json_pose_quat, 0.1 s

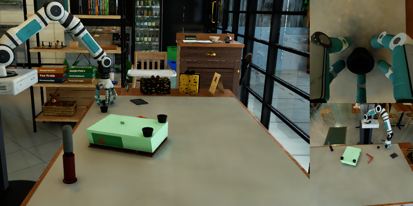R 539 301 20, 0 0 -100, -33 95 0, 62, tips 0 -39 147, 37 -12 147, 23 32 147, -23 32 147, -37 -12 147. Base. Camera 858 -1695 573, -1 96 -27, 100 1 2
{"arm": {"position": [0.539, 0.301, 0.020], "rotation": [0.000, 0.165, -0.986, 0.002], "gripper": 0.062, "thumb": [0.000, -0.039, 0.147], "index": [0.037, -0.012, 0.147], "middle": [0.023, 0.032, 0.147], "ring": [-0.023, 0.032, 0.147], "little": [-0.037, -0.012, 0.147]}, "base": [0.000, 0.000, 0.000]}

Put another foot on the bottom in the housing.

{"arm": {"gripper": 0.052, "thumb": [0.000, -0.033, 0.147], "index": [0.031, -0.010, 0.147], "middle": [0.019, 0.027, 0.147], "ring": [-0.019, 0.027, 0.147], "little": [-0.031, -0.010, 0.147]}}
